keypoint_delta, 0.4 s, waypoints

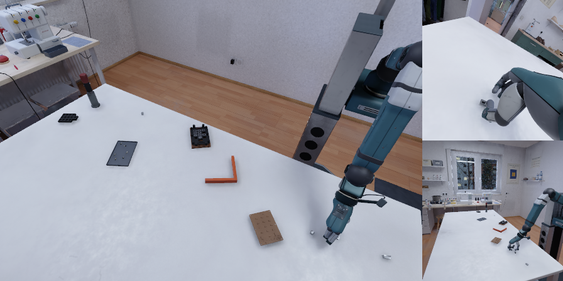R 430 767 303, 13 98 -15, -73 -1 -68, 10, tips 17 29 106, 18 65 108, 7 43 74. Base. Camera 780, 1 71 70, 100 -2 0

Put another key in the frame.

R522499510498500499505500504t500500500i500500500m500500500 B501500500
